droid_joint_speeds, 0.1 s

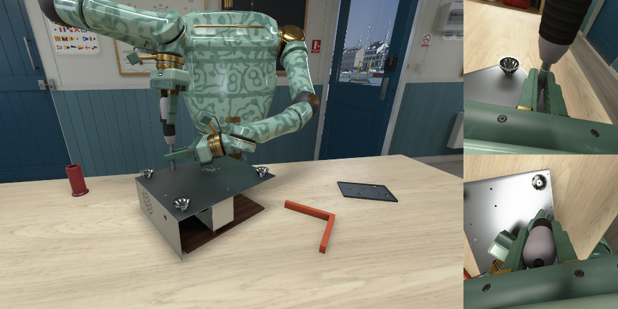R joints 112 46 -111 127 -126 100 -78, 396 -211 255, 11 -15 -98, -79 -61 0, 31. L joints 50 2 -74 68 131 -46 109, 393 -212 149, -19 -95 -25, -98 20 0, 10. Torso joints 355. Base. Camera 980 -120 364, -93 13 -35, 14 99 -1

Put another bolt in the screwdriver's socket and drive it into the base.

[0.00, 0.00, 0.00, 0.00, 0.00, 0.00, 0.00, 0.81, 0.00, 0.00, 0.00, 0.00, 0.00, 0.00, 0.00, 1.00, 0.000, 0.000, 0.000, 0.00]
